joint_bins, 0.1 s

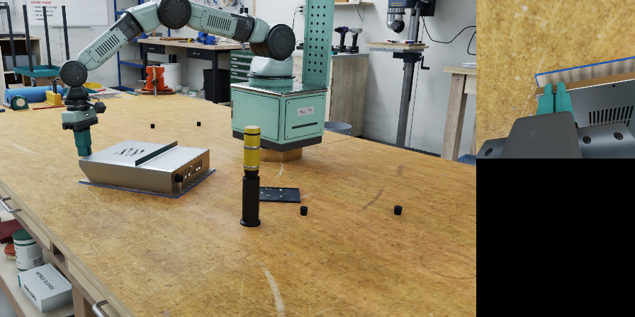R joints 9 69 -7 59 12 55 41, 611 -150 841, -4 6 -100, -87 -50 0, 6. Camera 1094 1133 1217, -61 -74 -29, -78 63 1

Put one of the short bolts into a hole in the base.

128 128 128 128 128 128 128 58
